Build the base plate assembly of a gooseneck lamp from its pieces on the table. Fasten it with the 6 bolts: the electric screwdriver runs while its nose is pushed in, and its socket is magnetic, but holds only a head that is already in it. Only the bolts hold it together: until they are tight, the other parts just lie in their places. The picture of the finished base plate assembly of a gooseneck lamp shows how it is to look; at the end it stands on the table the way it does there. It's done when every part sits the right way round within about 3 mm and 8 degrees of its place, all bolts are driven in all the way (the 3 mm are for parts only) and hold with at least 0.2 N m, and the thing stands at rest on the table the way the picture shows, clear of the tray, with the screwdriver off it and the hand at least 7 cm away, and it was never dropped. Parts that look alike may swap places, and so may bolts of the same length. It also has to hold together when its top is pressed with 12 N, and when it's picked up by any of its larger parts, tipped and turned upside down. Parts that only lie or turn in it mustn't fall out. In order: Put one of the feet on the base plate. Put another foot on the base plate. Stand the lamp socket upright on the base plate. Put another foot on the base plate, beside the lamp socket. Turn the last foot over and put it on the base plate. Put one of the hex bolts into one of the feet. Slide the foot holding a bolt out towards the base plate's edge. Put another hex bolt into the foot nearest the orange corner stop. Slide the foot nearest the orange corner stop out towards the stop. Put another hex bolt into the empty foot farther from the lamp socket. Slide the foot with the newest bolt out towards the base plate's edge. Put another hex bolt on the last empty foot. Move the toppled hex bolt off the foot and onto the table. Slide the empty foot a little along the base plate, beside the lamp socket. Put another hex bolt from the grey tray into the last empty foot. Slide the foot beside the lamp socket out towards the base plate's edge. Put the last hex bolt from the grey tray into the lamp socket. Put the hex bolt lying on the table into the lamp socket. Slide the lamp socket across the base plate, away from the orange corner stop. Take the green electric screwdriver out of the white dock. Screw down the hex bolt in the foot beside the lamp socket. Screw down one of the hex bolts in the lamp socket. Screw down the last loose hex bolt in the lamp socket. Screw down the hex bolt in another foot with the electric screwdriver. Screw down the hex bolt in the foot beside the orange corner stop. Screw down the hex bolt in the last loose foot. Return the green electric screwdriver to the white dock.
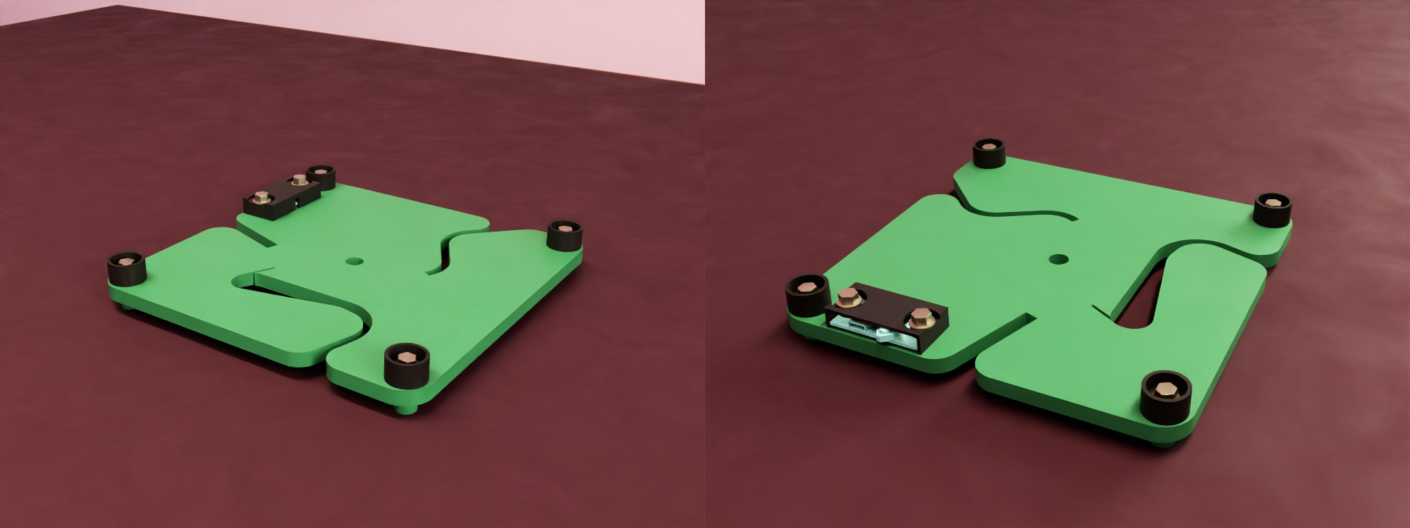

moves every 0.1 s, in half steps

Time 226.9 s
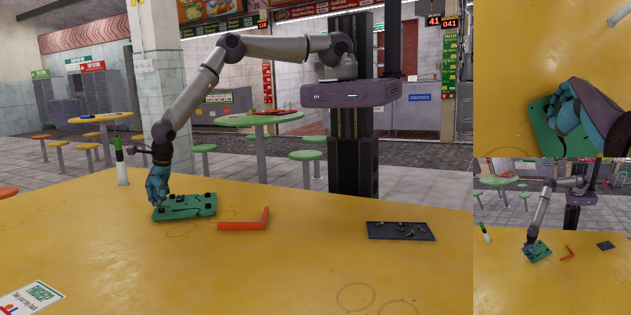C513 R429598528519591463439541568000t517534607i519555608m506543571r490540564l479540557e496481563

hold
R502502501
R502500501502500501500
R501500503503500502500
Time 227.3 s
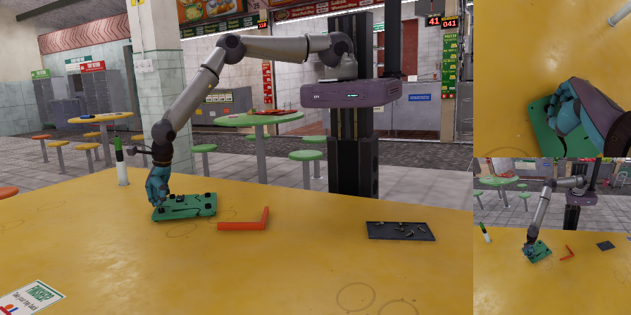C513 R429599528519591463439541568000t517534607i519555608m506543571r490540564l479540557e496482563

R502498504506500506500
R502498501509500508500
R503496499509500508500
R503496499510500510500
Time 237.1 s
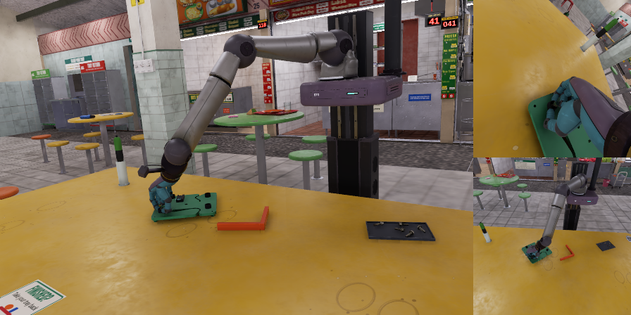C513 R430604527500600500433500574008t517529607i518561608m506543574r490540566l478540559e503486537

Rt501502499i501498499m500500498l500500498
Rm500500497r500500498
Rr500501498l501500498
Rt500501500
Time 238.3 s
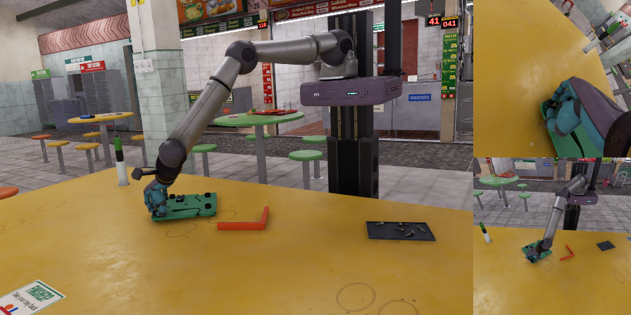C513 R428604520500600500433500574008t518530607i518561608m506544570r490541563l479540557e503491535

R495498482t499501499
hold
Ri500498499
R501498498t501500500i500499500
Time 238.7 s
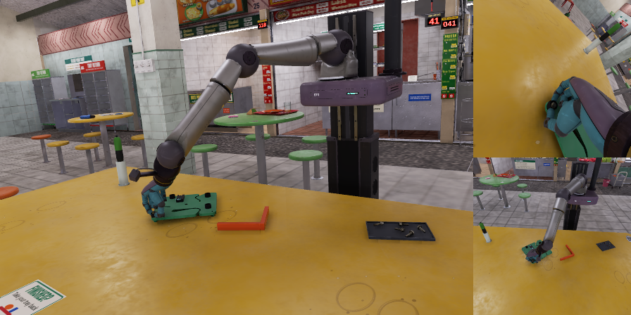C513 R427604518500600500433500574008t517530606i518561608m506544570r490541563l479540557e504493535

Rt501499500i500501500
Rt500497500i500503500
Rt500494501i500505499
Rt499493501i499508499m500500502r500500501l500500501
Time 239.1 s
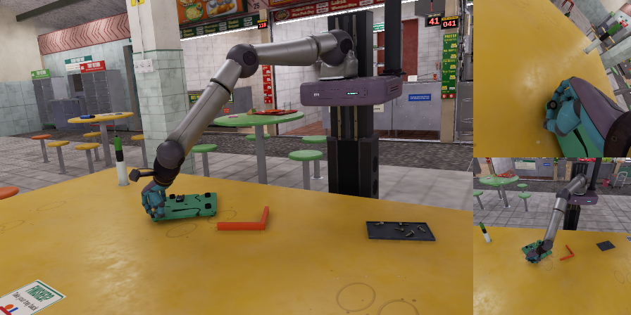C513 R427604518500600500433500574012t518527607i518565608m506544570r490541563l479540557e504493534

Rt499497500i499505500m500500503r500500502l500500502
Rm500500503
Rm500500502r500500502l500500502
R502496501
R503492502t500501500r500499501
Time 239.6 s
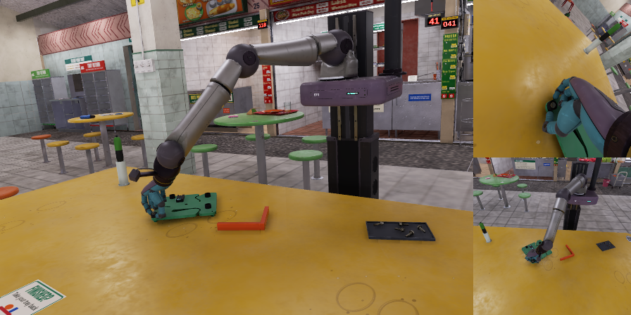C513 R427604518500600500433500574018t517524607i517570608m506544574r491541565l479540559e504493534

hold
hold
Rm500500501
R502498501
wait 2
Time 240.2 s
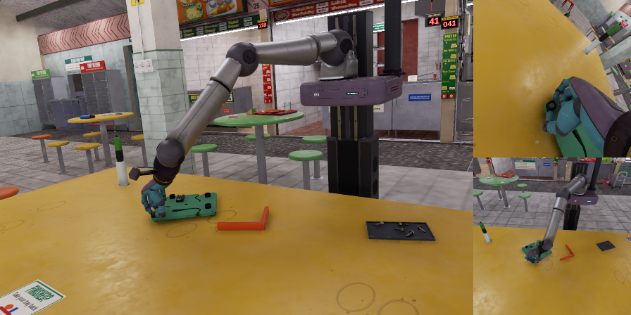C513 R427603518500600500433500574017t517525607i517570608m506544575r491540566l479540559e504492535

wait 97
R502494501
R504482501e502482494
R508466498t501505500i501494500
R524458492500494500500
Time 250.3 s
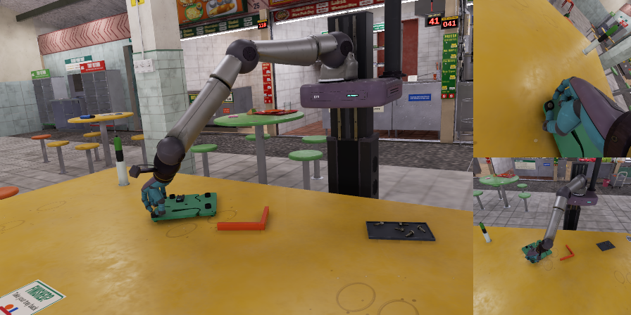C513 R427600518500600500433500574013t517527607i518566608m506544575r491540566l479540559e504490534

R546458485500488500500i500494500
R574474480501482498500
R596490476501476498500t500501500e532424459
R611498471501472498500t500502500
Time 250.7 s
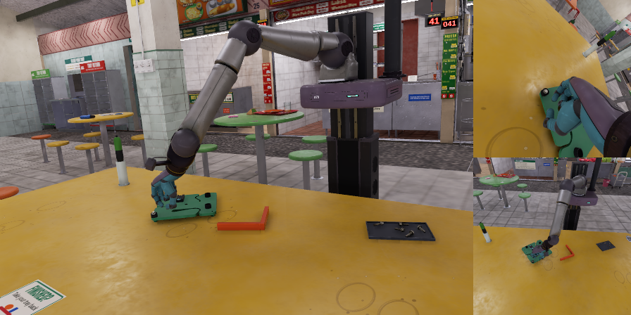C513 R439596514500600500425500567008t518530607i518563608m506544575r491540566l479540559e507477531

R619500470501468498500t500501498i501497498m500500499
R628500468501466498500t500501499i500500499m500499500
R634500465501466498500m500499500
R637500462501466498500t500500501m500500501e577456426
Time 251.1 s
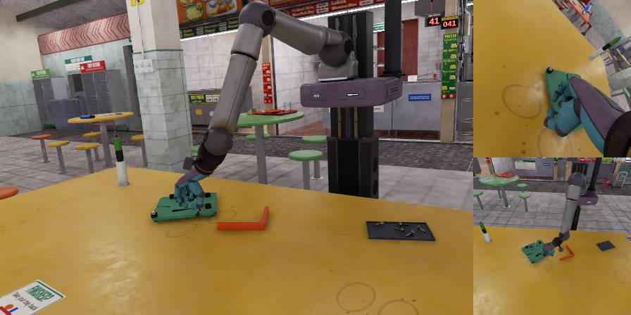C513 R459597509500600501414500552006t518531606i518562607m506543574r491540566l479540559e515467521

R636500459501466498500m500501500
R634500463501466498500
R632500466501468498500
R632500469501468498500
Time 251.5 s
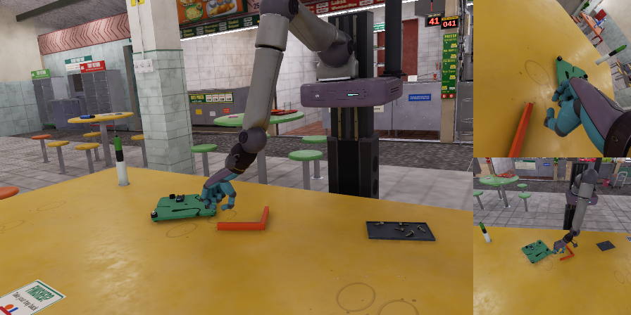C513 R480597503501600502406500535007t518531607i518563607m506544574r491540566l479540559e529462509

R629500467501466498500e592486442
R627500465503466499500
R628500464503466499500
R631500463501466498500
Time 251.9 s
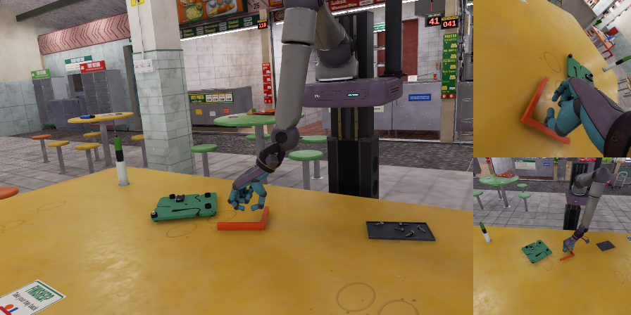C513 R501597497500600503401500516007t518531607i518563607m506544574r491540566l479540559e544459500

R632500466501466498500
R632500469501466498500
R631500470501466498500
R628498468502466501500
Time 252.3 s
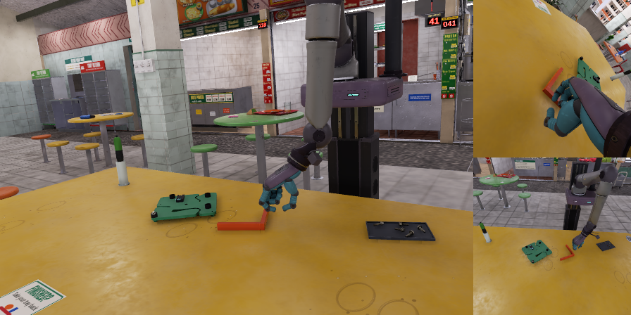C513 R522597491500600504400500497007t518531607i518563607m506544574r491540566l479540559e556458496

R626498467502466501500
R626500467502466501500
R626500467501466498500
R629500467501466498500
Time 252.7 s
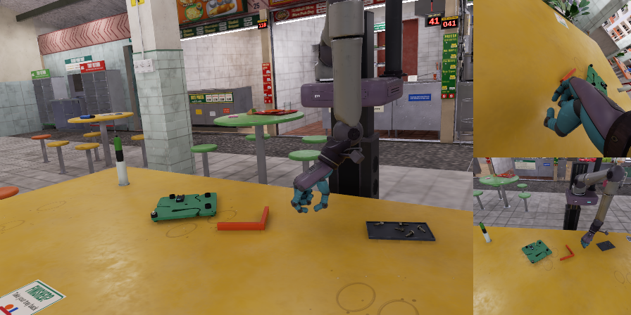C513 R543597485499600505402500479007t518531607i518563607m506544574r491540566l479540559e568457493

R631498468500466500500
R633498467500466500500
R632500469502466501500
R629500467503466499500
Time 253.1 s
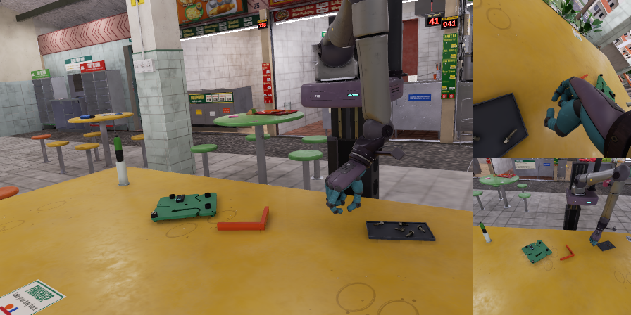C513 R564597480497600505408500461007t518531607i518563607m506544574r491540566l479540559e581458491

R625500466503468499500
R612500467500470500500
R597500471500474500500
R576500477500478500500
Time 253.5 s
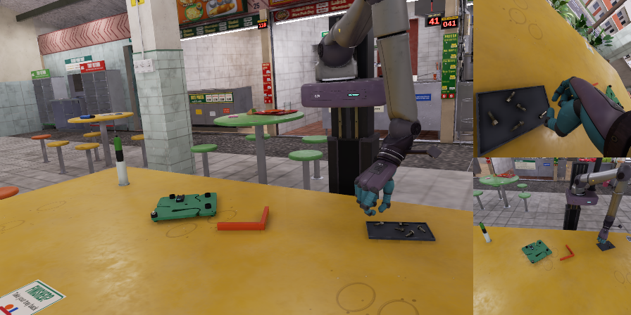C513 R582597474496600506416500446007t518531607i518563607m506544574r491540566l479540559e591458491

R556500482500484500500
R536500490
hold
hold
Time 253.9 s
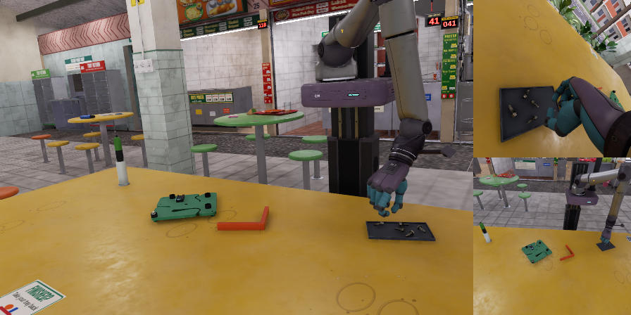C513 R587597473496600506419500442007t518531607i518563607m506544574r491540566l479540559e595459492

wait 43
R499498502502500501500
R501500498507500504500
R504502498513500509500
R506504494520500513500
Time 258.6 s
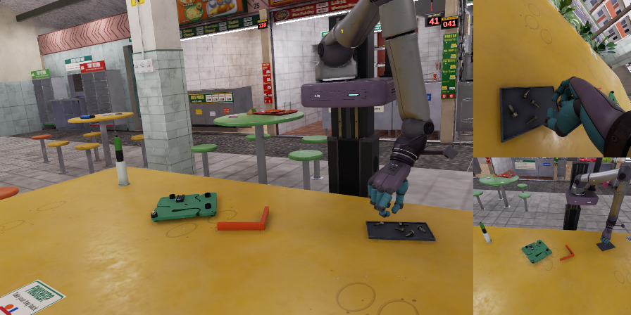C513 R588597472494599509419500442007t518531607i518563607m506544574r491540566l479540559e595459492

R507506493526498518500
R511506491531498521500
R512508489538500523500
R513508487541500525500
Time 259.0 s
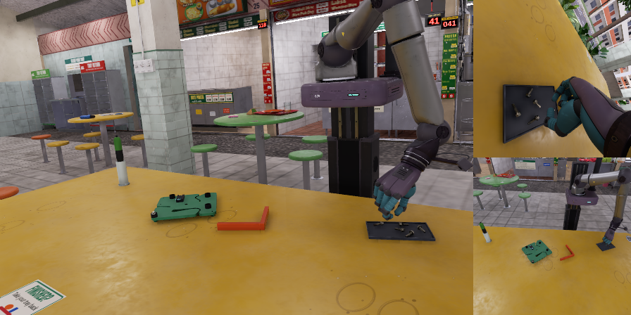C513 R589598471483596524419501441007t518531607i518563607m506544574r491540566l479540559e596464490

R513510487543500526500
R511508488543500526500
R510508490541498525500
R510508490541498525500
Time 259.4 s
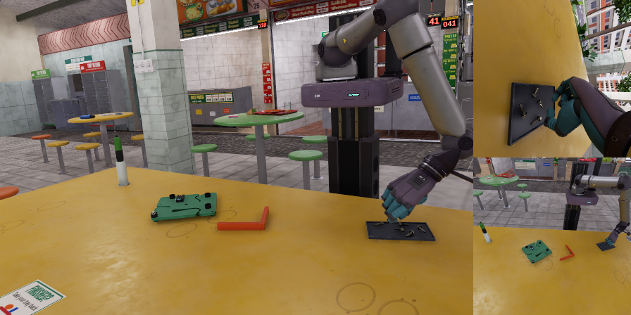C513 R590600469470584545419502442007t518531607i518563607m506544574r491540566l479540559e597474488

R511510491541498525500
R510510490540498527500
R508510491538500526500
R509510494533500522500
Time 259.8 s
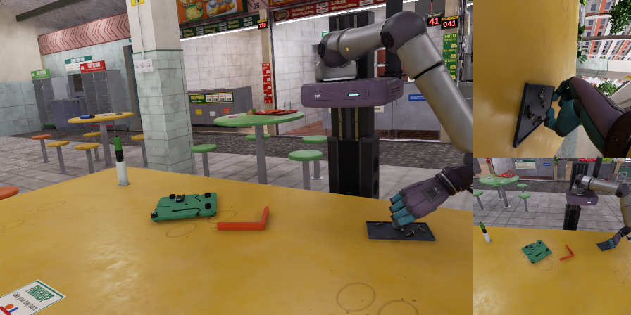C513 R591601468458566562419504441007t518531607i518563607m506544574r491540566l479540559e601488488

R507514497525500517500
R503522499517498511500
R499524502510498507500
hold
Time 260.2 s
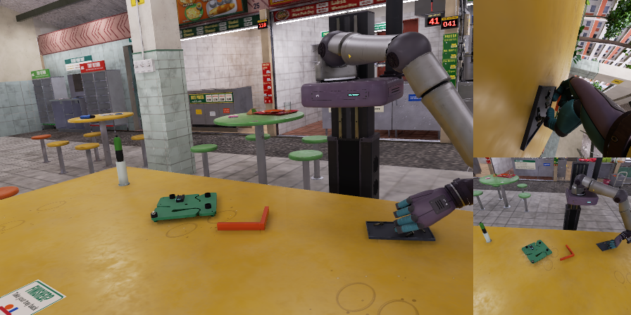C513 R592603467453555569419505442007t518531607i518563607m506544574r491540566l479540559e605499489

hold
hold
hold
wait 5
R500500500
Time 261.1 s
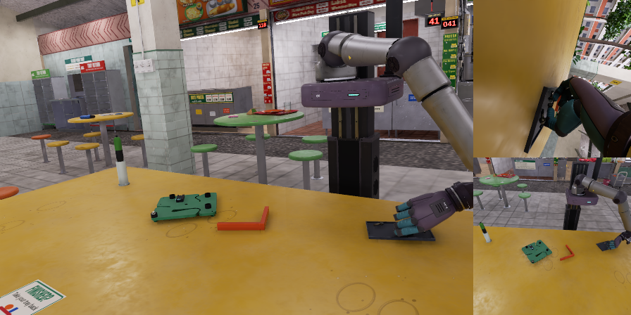C513 R591604467453554569419504441007t518531607i518563607m506544574r491540566l479540559e605500489

hold
R499502502
hold
hold
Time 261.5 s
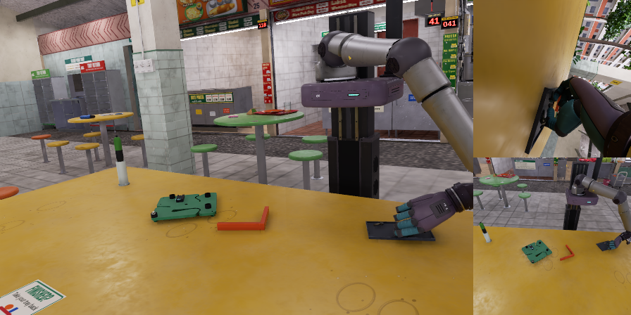C513 R591605467453554569419505441007t518531607i518563607m506544574r491540566l479540559e605501490

R499502502
hold
R499502502
R499502502
R499502502
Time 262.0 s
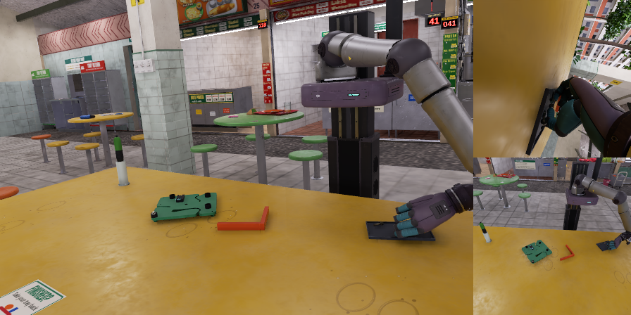C513 R591605467453554569419504441007t517531606i518563607m506544574r491540566l479540559e605501490

R499498502
hold
Ri500500501
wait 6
R501500503
R501502503t500505500i501495500
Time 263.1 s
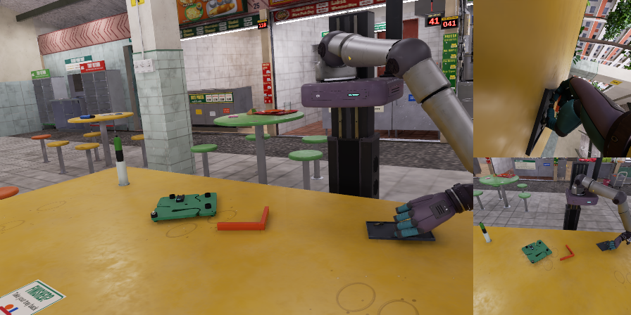C513 R591605467453554569419504441007t518531607i518563608m506544574r491540566l479540559e605501490

hold
Ri501494500
Rt500502500i501494500
Ri501494500
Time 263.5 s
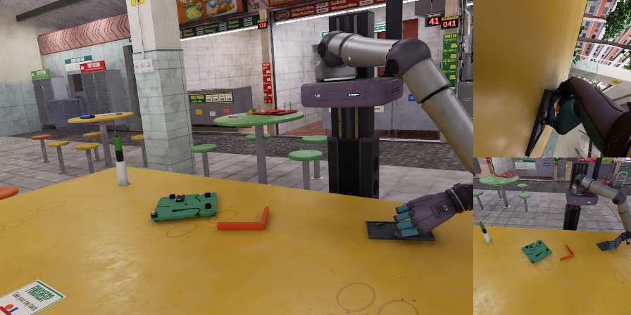C513 R591605467453554569419504442000t518536607i519558609m506544574r491540566l479540559e605502490

Rt500498499i500499499
Ri500498498m500500499r499500499l500500499
Rt500499499m500500498r499501498l500500498
Rt500501499i500497499m500500497
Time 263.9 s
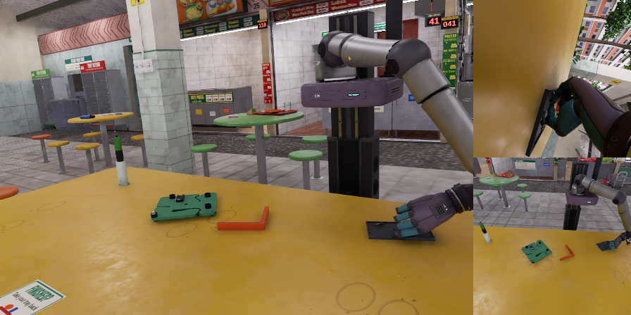C513 R591605467453554569419504442001t518534606i518557608m506544573r490540565l479540558e605502490

Rt500501500r500501498
Rl500500499
Rm500500499
Rr500500499
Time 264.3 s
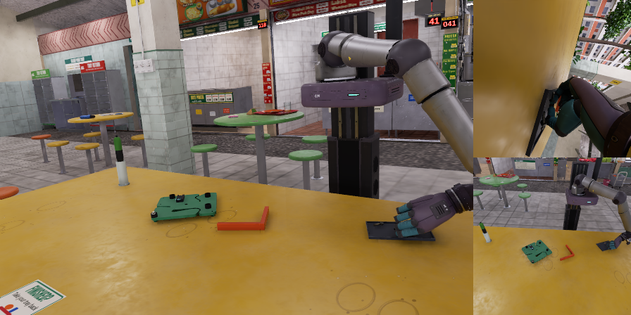C513 R591605467453554569419504442001t517534606i519556608m506544571r490541563l478540557e605502490

R499500504
R501496506
R498494506
R498490506
